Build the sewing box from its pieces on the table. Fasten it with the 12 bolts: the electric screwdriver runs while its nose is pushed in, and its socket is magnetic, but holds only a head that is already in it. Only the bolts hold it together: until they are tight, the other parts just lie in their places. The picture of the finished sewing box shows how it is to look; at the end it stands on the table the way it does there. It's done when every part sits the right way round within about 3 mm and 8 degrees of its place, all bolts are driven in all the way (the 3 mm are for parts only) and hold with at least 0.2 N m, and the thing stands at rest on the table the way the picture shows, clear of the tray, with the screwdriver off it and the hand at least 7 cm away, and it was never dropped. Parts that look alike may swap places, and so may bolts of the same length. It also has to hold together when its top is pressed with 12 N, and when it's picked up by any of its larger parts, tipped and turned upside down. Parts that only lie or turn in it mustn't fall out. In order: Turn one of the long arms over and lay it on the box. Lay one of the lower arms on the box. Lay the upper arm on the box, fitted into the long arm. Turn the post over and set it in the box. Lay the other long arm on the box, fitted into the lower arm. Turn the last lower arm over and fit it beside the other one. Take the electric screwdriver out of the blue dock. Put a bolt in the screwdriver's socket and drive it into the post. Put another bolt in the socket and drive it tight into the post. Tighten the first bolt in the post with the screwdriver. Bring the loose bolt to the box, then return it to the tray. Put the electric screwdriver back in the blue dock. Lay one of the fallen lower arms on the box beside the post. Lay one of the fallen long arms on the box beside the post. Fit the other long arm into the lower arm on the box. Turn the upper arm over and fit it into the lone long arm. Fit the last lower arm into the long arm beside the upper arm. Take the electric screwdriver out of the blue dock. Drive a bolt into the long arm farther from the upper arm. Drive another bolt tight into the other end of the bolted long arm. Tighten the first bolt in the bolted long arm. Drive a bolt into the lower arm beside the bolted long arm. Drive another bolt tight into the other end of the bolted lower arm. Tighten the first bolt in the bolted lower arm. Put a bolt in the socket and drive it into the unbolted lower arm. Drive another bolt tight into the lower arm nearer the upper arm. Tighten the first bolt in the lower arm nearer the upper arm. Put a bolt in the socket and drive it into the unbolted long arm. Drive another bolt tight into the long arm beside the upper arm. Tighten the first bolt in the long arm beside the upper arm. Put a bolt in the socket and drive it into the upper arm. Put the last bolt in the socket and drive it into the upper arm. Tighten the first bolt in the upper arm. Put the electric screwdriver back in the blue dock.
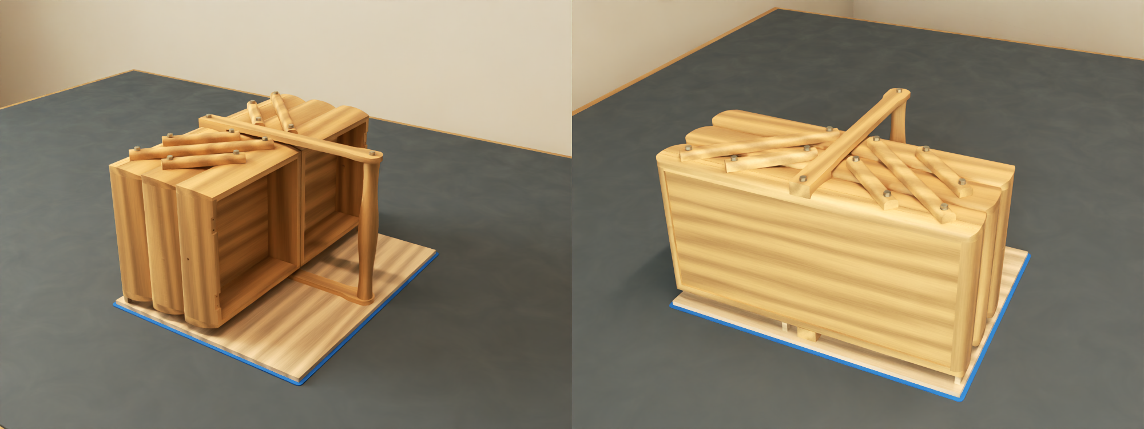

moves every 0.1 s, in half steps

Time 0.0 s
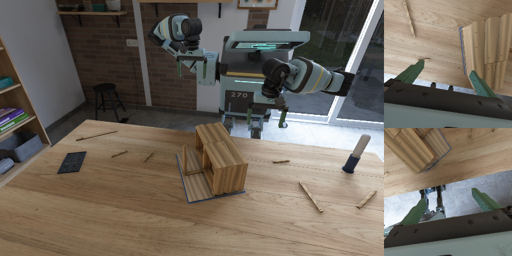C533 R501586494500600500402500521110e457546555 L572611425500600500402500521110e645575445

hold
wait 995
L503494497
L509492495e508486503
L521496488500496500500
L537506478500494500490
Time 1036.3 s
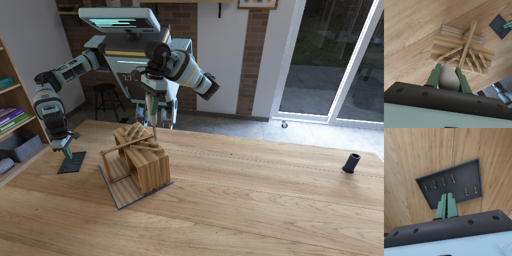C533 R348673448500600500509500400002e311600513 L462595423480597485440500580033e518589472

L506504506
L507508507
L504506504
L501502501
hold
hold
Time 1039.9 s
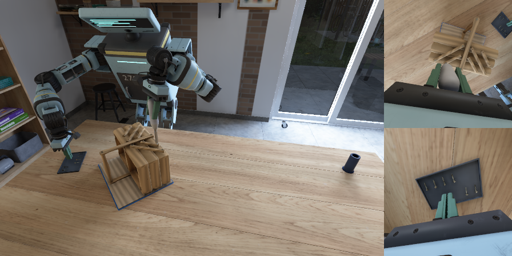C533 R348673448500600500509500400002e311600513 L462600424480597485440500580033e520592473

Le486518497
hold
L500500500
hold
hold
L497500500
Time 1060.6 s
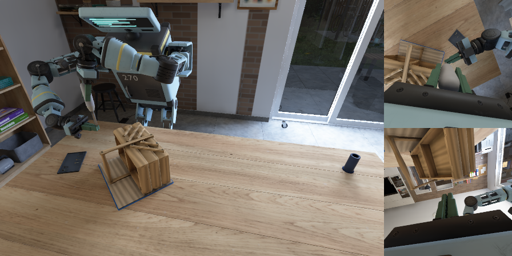C533 R393631451598503478522501598002e304587517 L390594450480597485440500580033e473568466

L500514500
R501498501 L501510501
L503512500
L501512499
L500512500
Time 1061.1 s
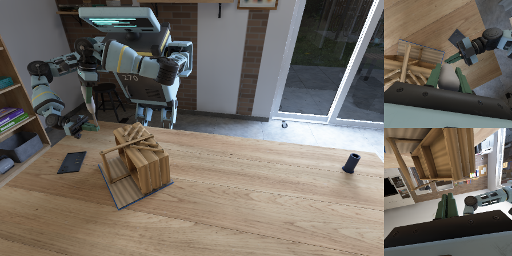C533 R393632451598504478522500598002e304587517 L390597450480597485440500580033e473570466

L500512500
L500510500
L500510500
L500510500
hold
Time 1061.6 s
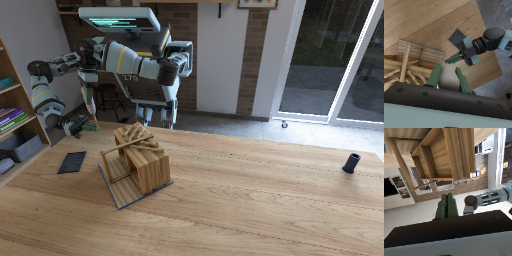C533 R393632451597504478522500598002e304587517 L390598450480597485439500580033e473570466

hold
hold
R501494501499500499507
R500494500
hold
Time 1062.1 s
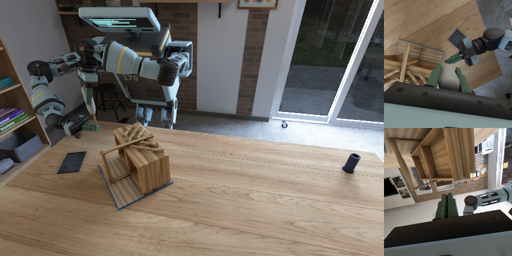C533 R393632451597504478522501597002e303587517 L390598450480597485440500580033e474570466

hold
hold
hold
hold
hold
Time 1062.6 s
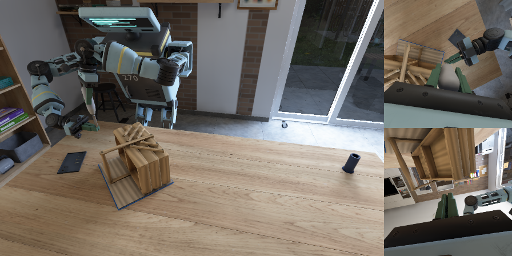C533 R393631451597504477523501597002e303587517 L390598450480597485439500580033e474570466

L500510500
L500510500
hold
hold
hold
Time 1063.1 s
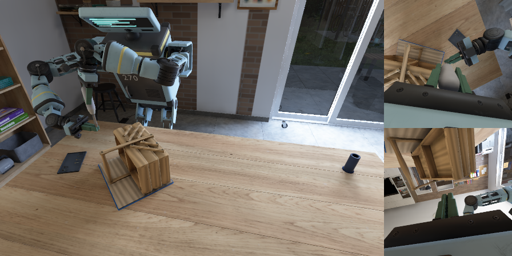C533 R393632451597504478522501597003e303587517 L390598450479597485440500580033e474570466

hold
R499496501500498497500
hold
R501494501
R500494500
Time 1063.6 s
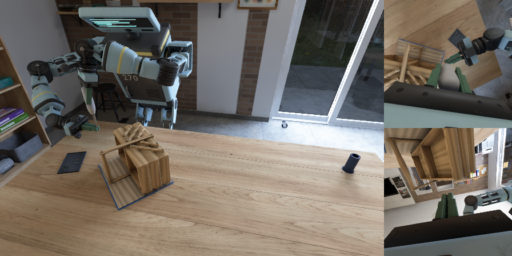C533 R393631451597504478522500597002e303587517 L390598450480597486439499580033e473570466

hold
hold
hold
hold
R501496501
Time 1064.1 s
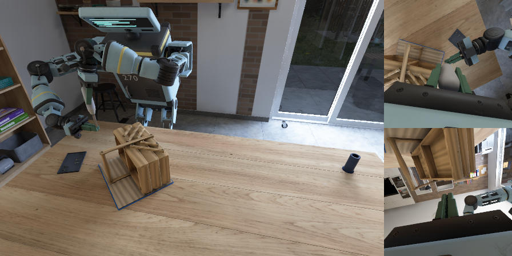C533 R393631451598503478522500598002e304587517 L390598450480597485440500580033e474570466

L500504500
R500494500 L500494500
R500496500 L501490499
L500496500
R499502501500500500524
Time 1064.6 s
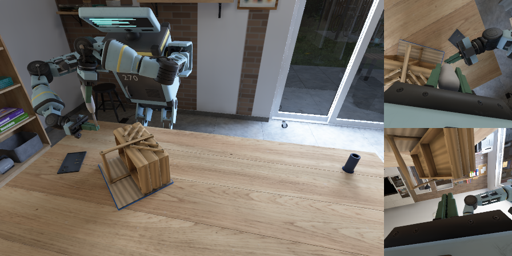C533 R393631451598502478522500598002e304587517 L390596450480597485440500580033e473569466

hold
hold
hold
hold
hold
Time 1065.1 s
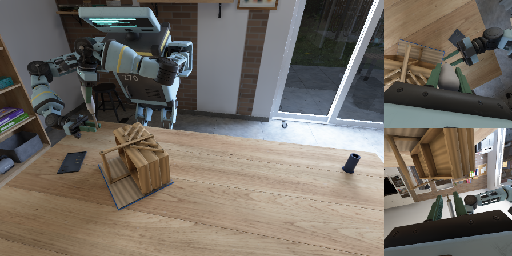C533 R393631451598502478522501598026e303587517 L390596450480597485440500580033e473570466

L500490500
R496502501 L501474499
R489500503 L507466496
R482500504 L520468492
R480500505 L540476484
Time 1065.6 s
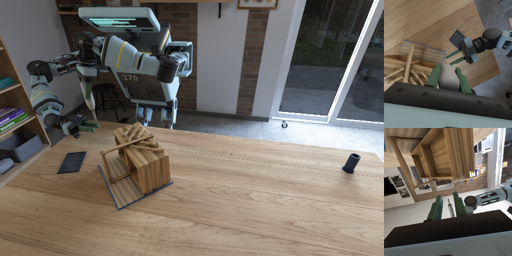C533 R390631451598503478522500598026e303587518 L392591449480597485440500580033e474567466

R481500507 L564488472e557496493
R487500504 L580500465
L587504464
R499498499 L588504462
L587504464
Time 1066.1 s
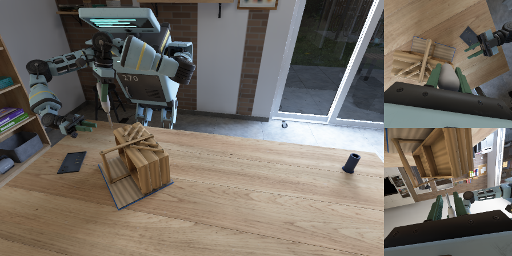C533 R388631452598503478522500598026e301587520 L413590441480597485440500580033e492569465

L587502464
L586504462e568506510
L586506462
L584504463
L573506469
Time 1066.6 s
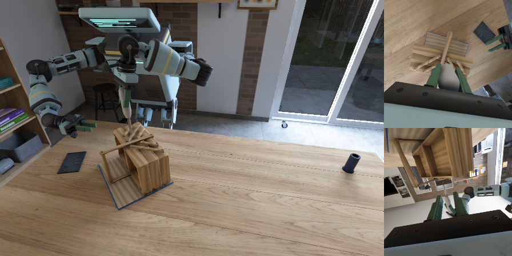C533 R388631452598503478522500598026e301587520 L437592431480597485440500580033e511572469

L553510477
L533512485
R499500501 L514510492
L501506499
hold
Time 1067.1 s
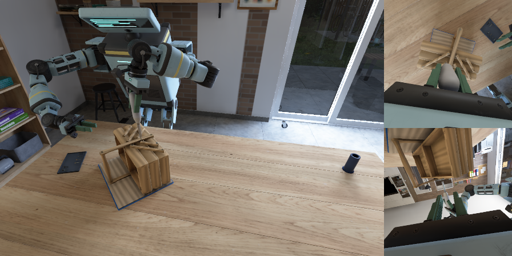C533 R387631452598503478522500598026e301587520 L445595427480597485440500580033e516575470

hold
L500498500
hold
hold
hold
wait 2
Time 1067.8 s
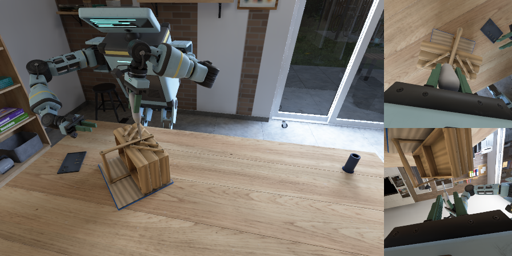C533 R387631452598503478522500598026e301586520 L445595427480597485440500580033e516575470

hold
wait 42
R500500497
R500502492497504503500
R500504483494508506500
R499504476491512508500e503494494
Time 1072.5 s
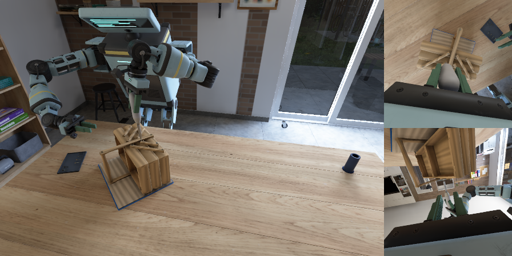C533 R387631450597504475524503597026e301587519 L445595427480597485440500580033e516575470

R498506466488516511500
R497510456487518515500e507494493
R493514449485522520500
R488518445484524524500e509492489
R484524443485526528500
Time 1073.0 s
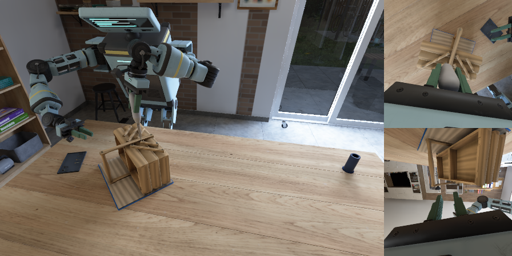C533 R386635438589514457540521590026e303585517 L445595427480597485440500580033e516575470

R481524440485526534500e509490489
R476528443488524539500
R471532447489524544500e512490489
R467534454492522547500
R464538463496518551500
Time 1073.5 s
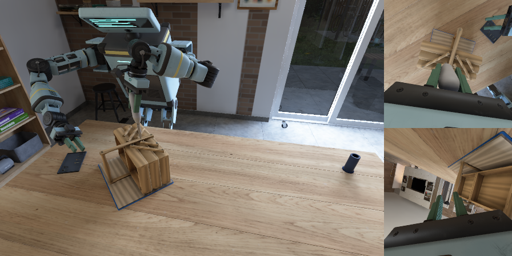C533 R380642422568537436545547576026e306583514 L445595427480597485440500580033e516575470

R460544472502514554500
R459544484509508555500e517482483
R459542495513504554500
R459546509519500554500e514492486
R460544519523496553500e513498488
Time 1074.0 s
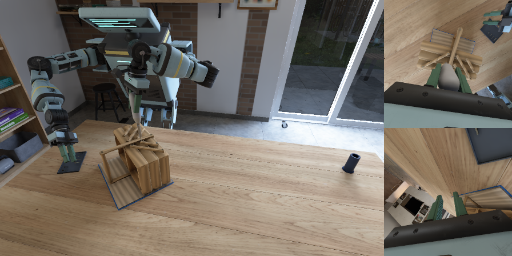C533 R369654419536568437522560577026e311580510 L445595427480597485440500580033e516575470

R461540529527492549500e516496488 Le501494501
R463530533530490543500e517490486
R467526540533488537500
R471522545536488532500e517494486
R477506542535488525500
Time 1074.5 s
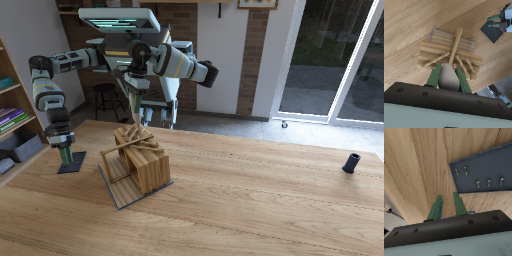C533 R359663428510592462493539592026e315578507 L445595427480597485440500580033e517575470

R481504543535488519500
R486498541532488513500
R492496538530488508500
R497494534527490505500
R498492527523492503500
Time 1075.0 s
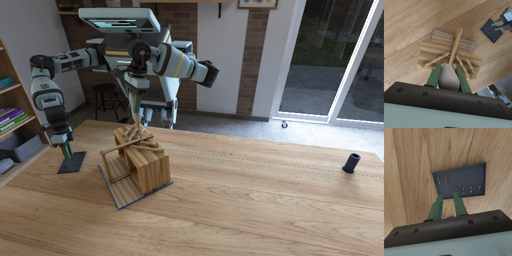C533 R355663439501600491479509597026e318577505 L445595427480597485440500580033e517574470

R500492520516492502500
R500494514511494500500
R500498508
hold
hold
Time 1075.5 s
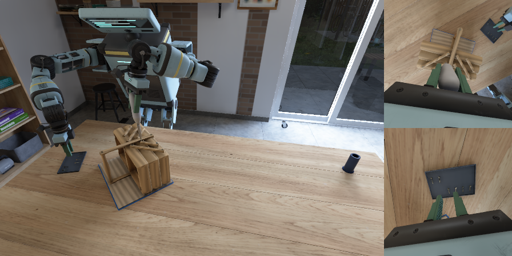C533 R355662442500600499475501597026e319577504 L445595427480597485440500580033e517574470

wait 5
R500502500500500500497
R500510500
R500522500
R500536500500500500497
R500540500
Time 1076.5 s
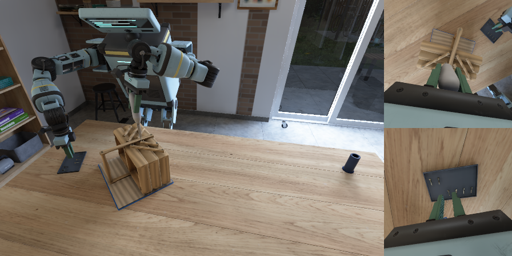C533 R355666442500600500475500597020e320580504 L445595427480597485440500580033e517574470

R500534503500500500497
R501520501
R501510501500500500497
R500502500
hold
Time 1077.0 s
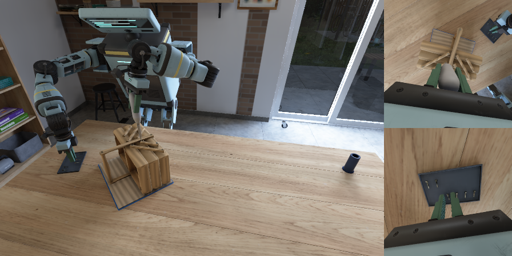C533 R355672442500600500475500597014e321583503 L445595427480597485440500580033e517574470

hold
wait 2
R500500500500500500503
hold
hold
R500500500500500500497
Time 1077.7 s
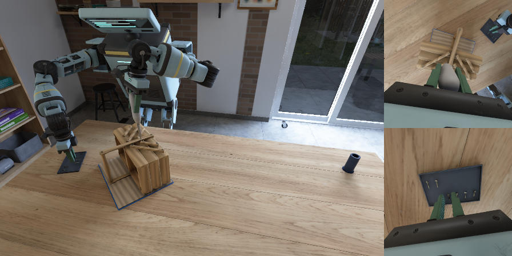C533 R355672442500600500475500597016e321583503 L445595427480597485440500580033e517574470

hold
hold
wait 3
R500500500500500500503
hold
R500498500500500500497
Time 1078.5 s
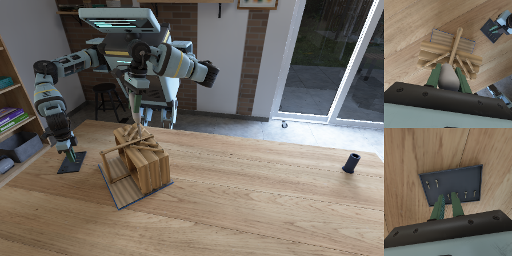C533 R355672442500600500475500597017e321583503 L445595427480597485440500580033e517574470

hold
R501502501
R504504501
R507506502
R507506502
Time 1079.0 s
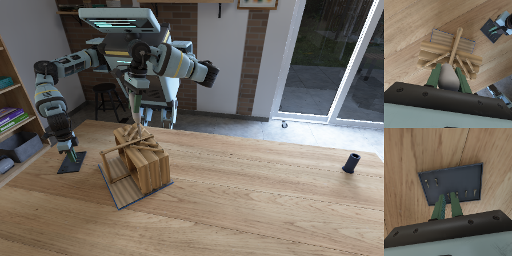C533 R356673443500600500475500597014e321583503 L445595427480597485440500580033e517574470

R507508502500502500503
R508506503
R508506503500502500497
R510506502
R508508500
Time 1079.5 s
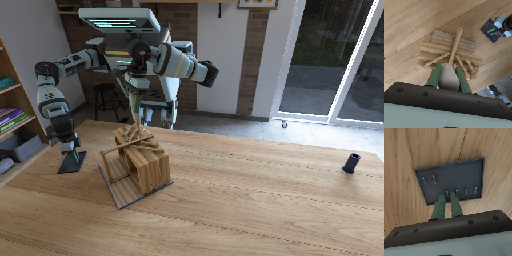C533 R359674443500600500477500597014e322584502 L445595427480597485440500580033e517574470

R507508502
R504508501
R504508501
R503508500500500500503
R500508500
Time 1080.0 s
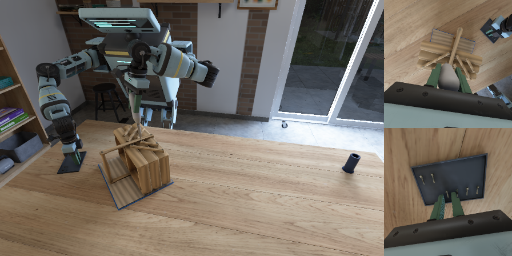C533 R360677443500600500477500597017e323586502 L445595427480597485440500580033e517574470

R500506500500500500497
R500504500
R500504500
R500504500
R500500500
hold
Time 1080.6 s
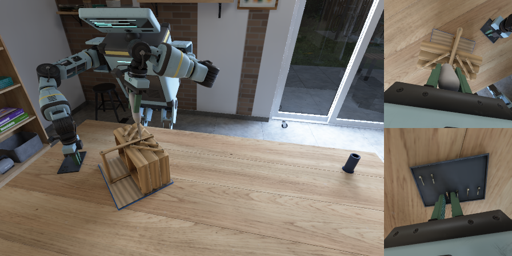C533 R360678443500600500477500597014e324586502 L445595427480597485440500580033e517574470

R500500500500500500503
hold
R500500500500500500497
hold
hold
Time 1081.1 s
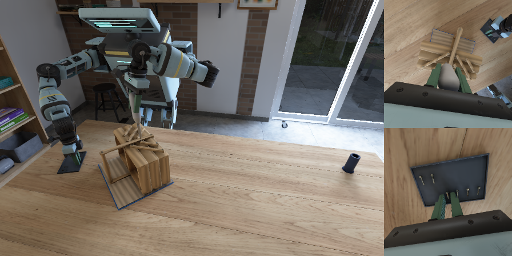C533 R360678443500600500476500597014e324586502 L445595427480597485440500580033e517574470

hold
hold
R500500500500500500497
hold
R499500501500500500497
hold
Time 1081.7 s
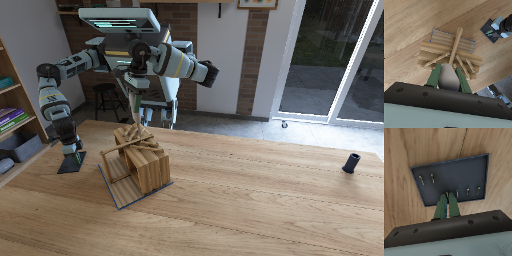C533 R360678443500600500476500597007e324586502 L445595427480597485440500580033e517574470

R500500500500500500497
R500500500
hold
R500496500
R500492500
